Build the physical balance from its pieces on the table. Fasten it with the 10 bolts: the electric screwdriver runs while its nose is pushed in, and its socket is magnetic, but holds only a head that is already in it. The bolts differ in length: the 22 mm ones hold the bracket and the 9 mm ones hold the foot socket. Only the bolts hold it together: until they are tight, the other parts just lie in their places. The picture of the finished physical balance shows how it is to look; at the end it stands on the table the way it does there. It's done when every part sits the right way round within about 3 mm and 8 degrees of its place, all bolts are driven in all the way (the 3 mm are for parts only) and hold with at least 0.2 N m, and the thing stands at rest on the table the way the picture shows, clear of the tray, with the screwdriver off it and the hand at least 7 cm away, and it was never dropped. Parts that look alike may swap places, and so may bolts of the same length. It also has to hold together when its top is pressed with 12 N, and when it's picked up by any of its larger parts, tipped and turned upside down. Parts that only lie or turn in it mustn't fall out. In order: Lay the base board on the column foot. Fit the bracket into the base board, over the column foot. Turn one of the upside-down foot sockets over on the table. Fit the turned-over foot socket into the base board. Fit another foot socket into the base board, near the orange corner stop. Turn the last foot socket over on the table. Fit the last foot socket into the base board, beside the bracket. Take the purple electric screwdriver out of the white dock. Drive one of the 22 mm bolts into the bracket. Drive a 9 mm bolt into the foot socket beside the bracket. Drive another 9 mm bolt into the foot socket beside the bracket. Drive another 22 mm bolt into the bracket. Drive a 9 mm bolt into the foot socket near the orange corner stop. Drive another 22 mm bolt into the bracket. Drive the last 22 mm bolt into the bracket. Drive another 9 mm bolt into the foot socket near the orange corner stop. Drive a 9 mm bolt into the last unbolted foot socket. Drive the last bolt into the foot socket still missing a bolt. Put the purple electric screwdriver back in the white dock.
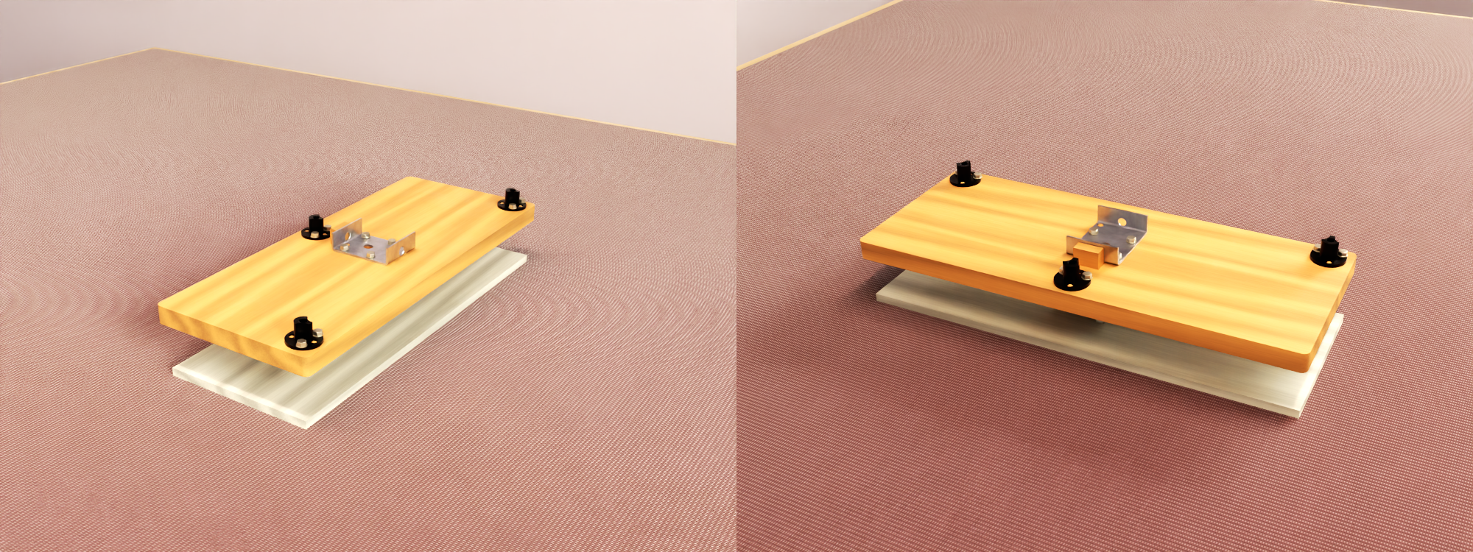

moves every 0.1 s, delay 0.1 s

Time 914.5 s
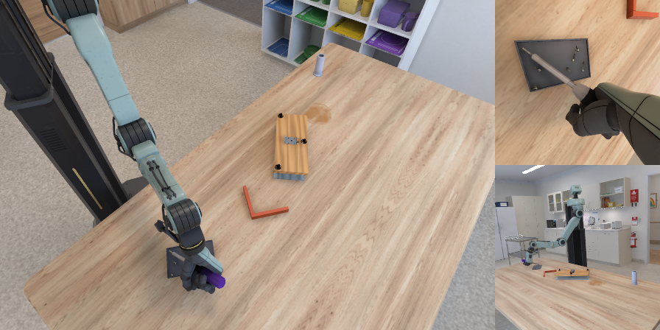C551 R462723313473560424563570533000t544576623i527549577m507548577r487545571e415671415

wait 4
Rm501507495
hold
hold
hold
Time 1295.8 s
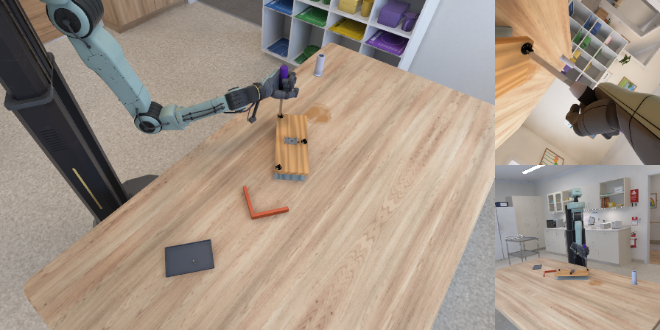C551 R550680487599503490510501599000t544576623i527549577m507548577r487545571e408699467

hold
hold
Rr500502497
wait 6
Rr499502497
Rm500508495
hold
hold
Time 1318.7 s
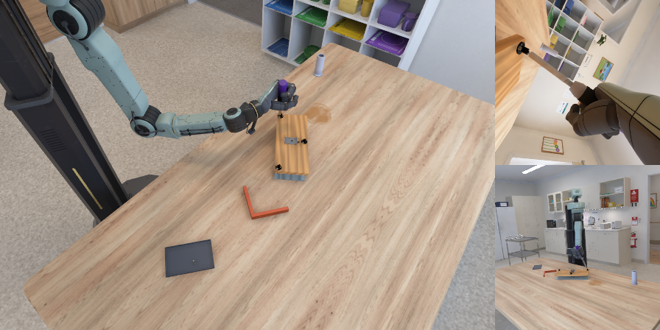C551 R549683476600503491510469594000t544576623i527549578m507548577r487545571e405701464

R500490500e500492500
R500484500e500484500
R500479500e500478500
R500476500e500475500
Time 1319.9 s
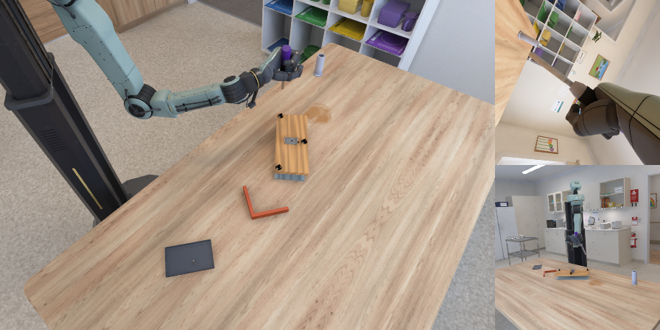C551 R549647476600503491510469594000t544576623i527549578m507548577r487545570e407674464

R499470500e492435501
R499473500m500508495e490435502
R500478500e490437502
R500483500e490441502
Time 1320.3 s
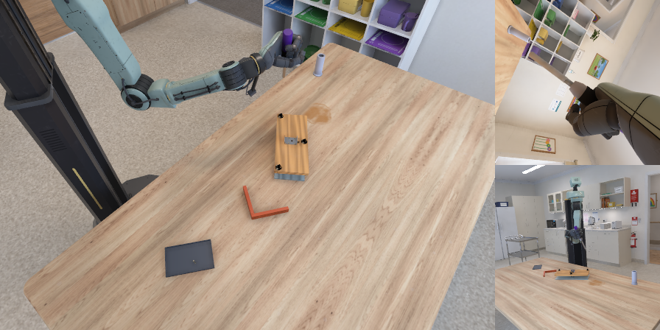C551 R549635476600503491510469595000t544576623i527549577m507548577r487545570e408664464

R500488500e490447502
R499494500e490455502
R499498500e492465501
Rr499502497e494474501
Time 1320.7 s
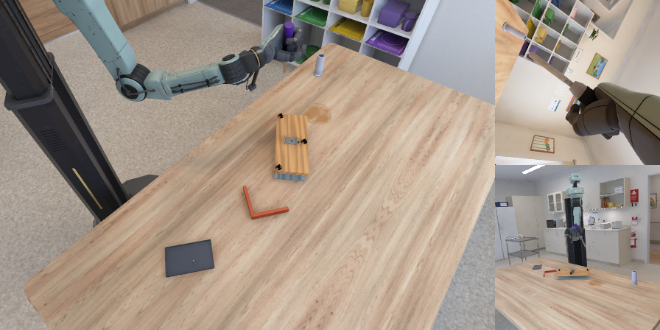C551 R549632476600503491510469594000t544576623i527549577m507548577r487545570e406655464

Re497484501
hold
hold
hold
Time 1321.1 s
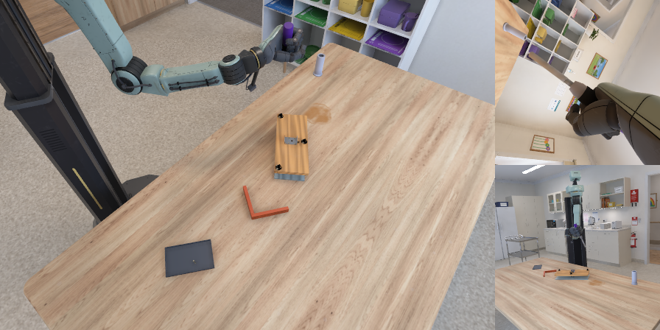C551 R549633476600503491510469594000t544576623i527549577m507548577r486545570e405651464

R500498499r500502498
R500504492506500504500
R501511482512500508500
R501516476515500510500
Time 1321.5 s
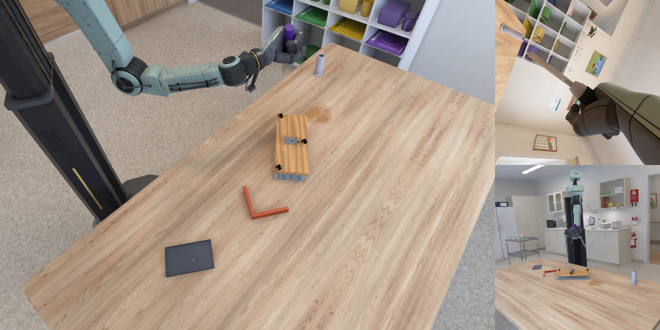C551 R549635472599509491512461591000t544576623i527549578m507548577r486545571e405651463

R501518474516500511500
R501518475516500511500
R499517477516501510500
R498517479516501510500
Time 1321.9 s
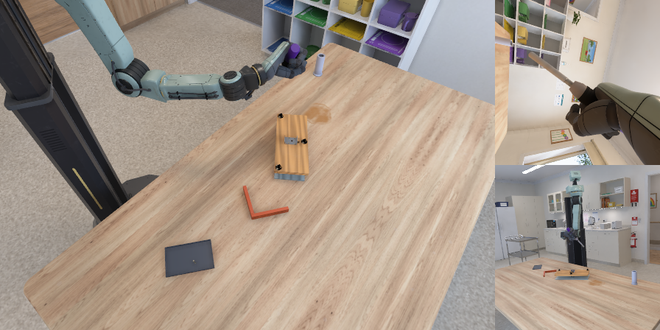C551 R549644461597526496519442579000t544576623i527549578m507548577r486545571e407650460

R498517480516501510500
R497517480516501509500
R496519480516500509500
R496519480517501509500
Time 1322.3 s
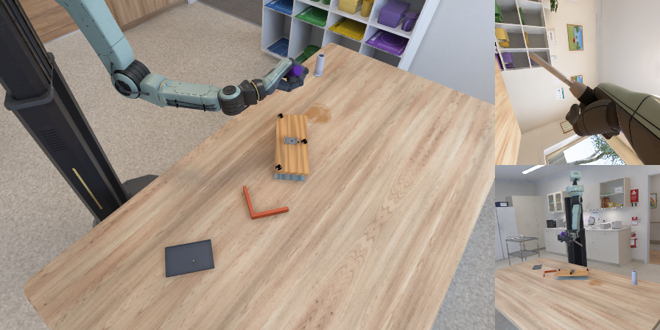C551 R548653453592539504528428563000t544576623i527549578m507548577r486545571e407650458

R495519481517501509500
R495519483516501509500r501502497
R495518483516501509500
R494519484517501508500
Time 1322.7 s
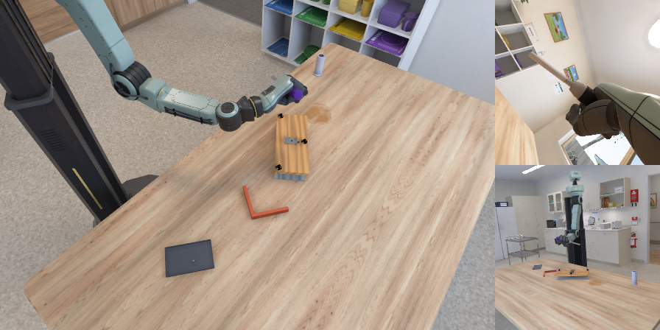C551 R546662445586548514539418543000t544576623i527549578m507548577r487545571e408649455

R494519485517501508500r500502497
R494519486516501508500
R493517486516502508500
R492517487517502508500
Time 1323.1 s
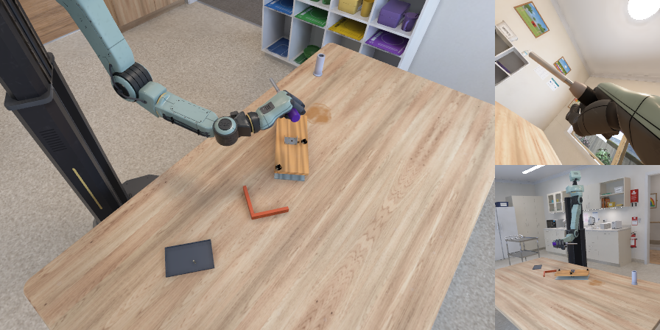C551 R543671439581553526549415520000t544576623i527549578m507548577r487545571e409649453

R492517487517501508500r499502497
R491516489517501507500
R491515489517502507500
R491516490517502507500
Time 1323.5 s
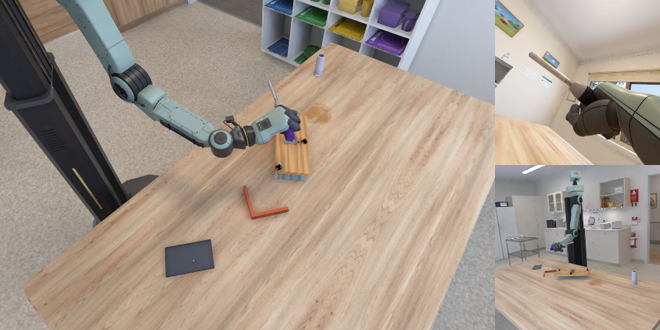C551 R539678434576552539558418496000t544576623i527549578m507548577r486545571e409648451

R491515491517502506500
R491514491517502506500
R491513492517501506500
R490512492517501506500m500509496
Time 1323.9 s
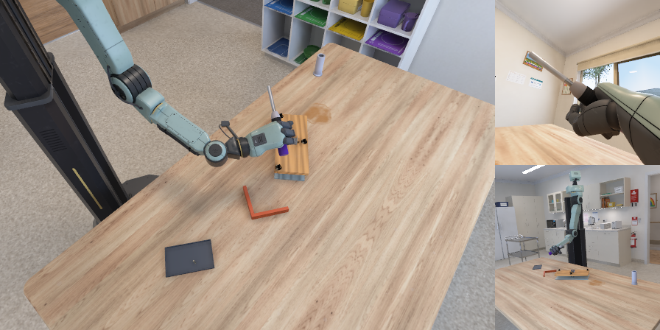C551 R535684431573546551564428474000t544576623i527549578m507548577r486545571e409648449

R489512492517502506500
R489511493517502506500
R490511494517502506500
R490510494517502505500
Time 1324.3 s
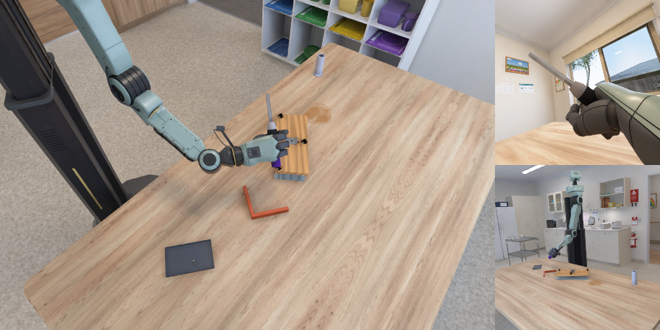C551 R530689428570537561569443455000t544576623i527549578m507548578r486545571e408648448

R490508494517502504500m500508495
R490507495517502505500
R489507495517502505500r500502497
R489506494517502504500
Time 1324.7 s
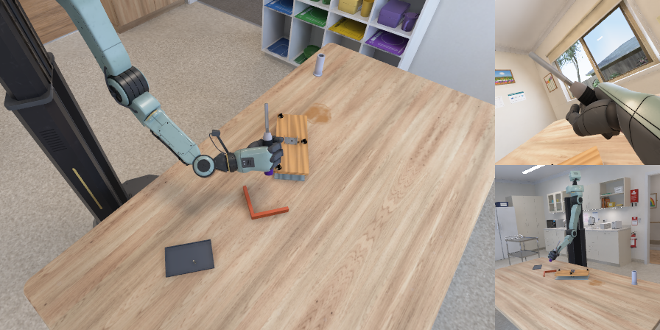C551 R526692426570524567570463439000t544576623i527549578m507548577r486545571e407648448

R490505495517502504500
R491504496516502504500
R491504495517503504500
R490503495517503503500
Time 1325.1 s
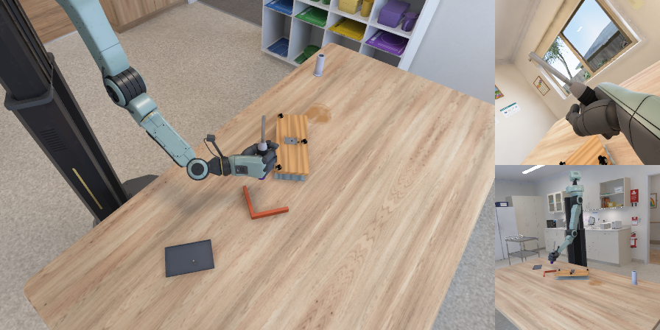C551 R521694423572509569570485430000t544576623i527549578m507548577r487545571e404649449

R490501495517502503500
R491500494517502503500
R492500494517503502500
R491500494517503502500
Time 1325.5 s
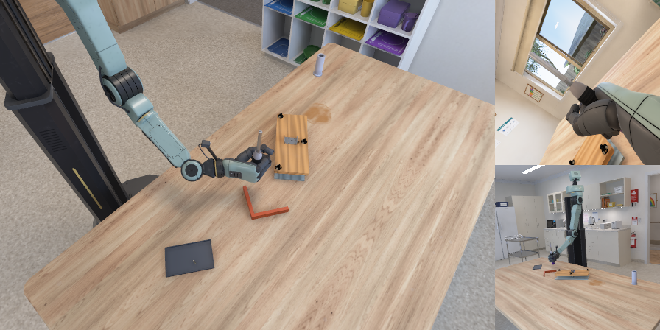C551 R517693421574493567567507426000t544576623i527549578m507548577r487545571e401650450

R491499493517503502500
R491498492518503502500i501508494
R491497492518502502500
R492496492517502502500r501503498
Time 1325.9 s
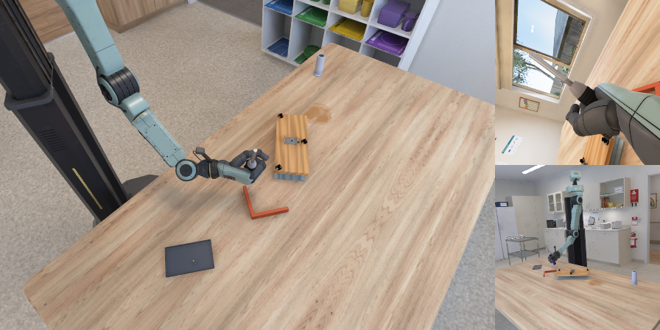C551 R514692417577477560564530429000t544576623i527549578m507548577r487545571e397651453

R492497492517503502500
R492496491518503501500
R492495490518503501500i501507493r500502497
R492495489517503501500
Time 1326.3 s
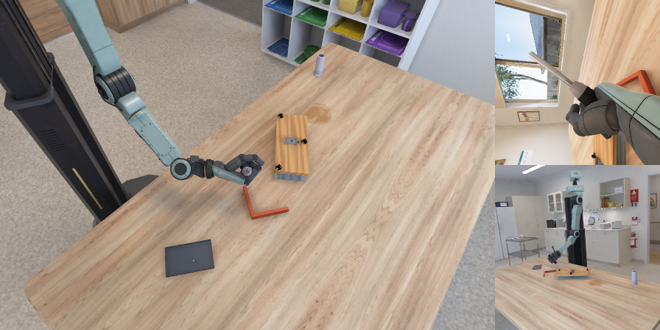C551 R510690412580463548561550438000t544576623i527549578m507548578r487546571e394652455

R492495489517503501500r499502497
R493494487517503500500
R493494486518503500500
R492494486518503500500
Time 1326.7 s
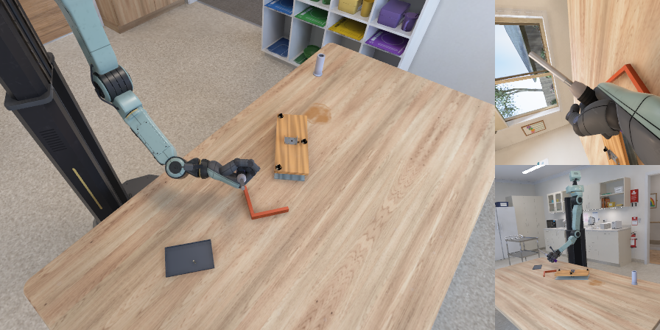C551 R507687406581452533558566452000t544576623i527549578m507548578r487545571e391653457

R492494486518503500500i500507493
R491494485518503500500
R491494484517504500500
R492493483517504499500
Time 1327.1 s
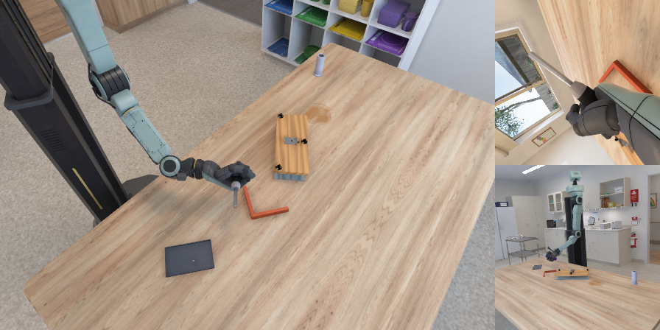C551 R503685398583445514556577470000t544576623i527549578m507548578r487545571e388653460

R492493482518503499500r500502496
R493494482518503499500
R493494481518504498500
R492495480517504498500i501507492
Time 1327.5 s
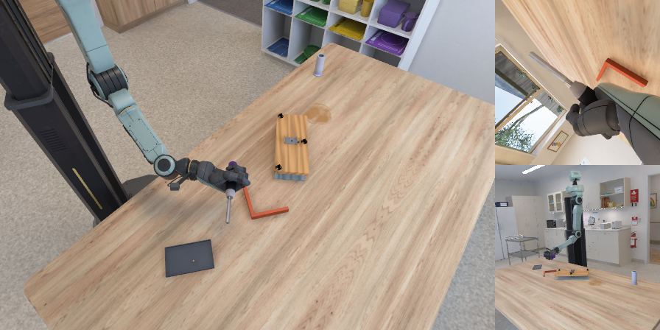C551 R500682389581442494557581489000t544576623i527549578m507548577r487545571e387653460

R491495480517503499500
R491495480518503498500
R490496480518503498500
R489496478518504498500
